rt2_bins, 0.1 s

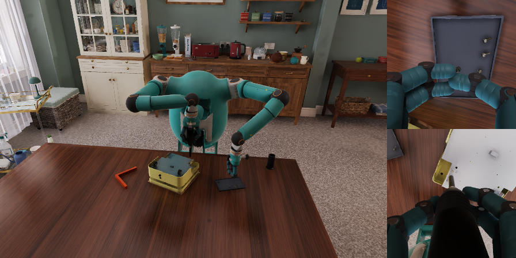R 355 -13 234, -1 -3 -100, 9 -100 3, 22, tips 0 -20 146, 12 21 146, -12 18 147. L 394 218 53, -5 -7 -100, 97 22 -6, 0, tips 0 5 129, 12 -4 130, -12 -4 130. Base. Camera 1551 108 922, -89 -8 -46, -9 100 1

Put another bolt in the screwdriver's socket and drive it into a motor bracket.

0 126 132 129 128 128 128 242 128 128 128 128 128 128 128 128 128 138 137 133 135 115 122 255 128 128 128 128 128 128 128 128 128 128 128 128
